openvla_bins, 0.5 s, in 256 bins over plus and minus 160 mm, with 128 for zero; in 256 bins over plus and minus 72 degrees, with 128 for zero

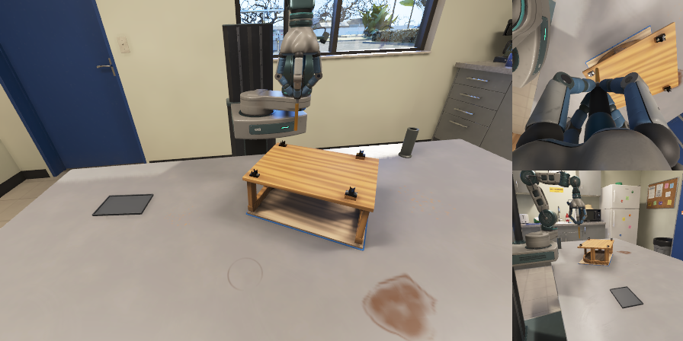R 121 -232 673, 3 88 47, -18 47 -86, 17, tips 0 -18 155, 18 0 155, 0 18 155, -17 0 155. Base. Camera 448, -4 -86 -51

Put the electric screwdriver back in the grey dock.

213 103 143 128 100 112 3 128 128 128 128 128 128 128 128 128 128 128 128 128 128 128
